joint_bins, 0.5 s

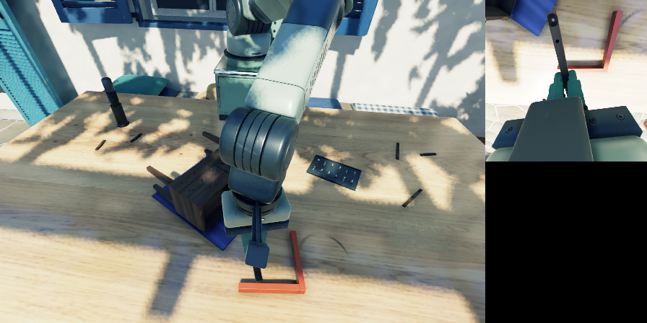R joints -30 69 -44 69 48 59 144, 603 53 120, 0 0 -100, -29 96 0, 11. Camera 816 61 502, -74 -9 -66, -14 99 1

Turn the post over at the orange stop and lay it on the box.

119 69 141 225 111 85 13 21
